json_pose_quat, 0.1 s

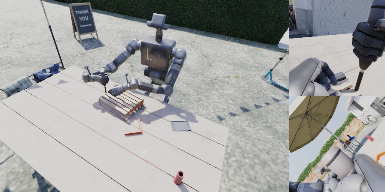R 429 -248 249, -72 69 10, 69 71 14, 0, tips 36 63 103, 19 35 71, 6 34 71, -9 29 67, -21 28 66. L 479 -214 128, -16 -70 -69, -92 36 -16, 5, tips 17 -33 107, 18 -62 107, 7 -44 74, -10 -40 66, -21 -40 59. Base. Camera 1292 431 948, -70 -29 -65, -42 90 5
{"right": {"position": [0.429, -0.248, 0.249], "rotation": [0.668, -0.206, -0.638, -0.323], "gripper": 0.000, "thumb": [0.036, 0.063, 0.103], "index": [0.019, 0.035, 0.071], "middle": [0.006, 0.034, 0.071], "ring": [-0.009, 0.029, 0.067], "little": [-0.021, 0.028, 0.066]}, "left": {"position": [0.479, -0.214, 0.128], "rotation": [0.277, 0.492, -0.778, 0.276], "gripper": 0.005, "thumb": [0.017, -0.033, 0.107], "index": [0.018, -0.062, 0.107], "middle": [0.007, -0.044, 0.074], "ring": [-0.010, -0.040, 0.066], "little": [-0.021, -0.040, 0.059]}, "base": [0.000, 0.000, 0.000]}

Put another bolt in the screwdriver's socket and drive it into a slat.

{"right": {"position": [0.429, -0.247, 0.246], "rotation": [0.669, -0.207, -0.637, -0.321], "thumb": [0.034, 0.066, 0.101], "index": [0.021, 0.045, 0.056], "middle": [0.006, 0.043, 0.058], "ring": [-0.011, 0.043, 0.052], "little": [-0.022, 0.038, 0.046]}, "left": {"position": [0.479, -0.213, 0.128], "thumb": [0.017, -0.033, 0.106], "middle": [0.006, -0.044, 0.074]}}
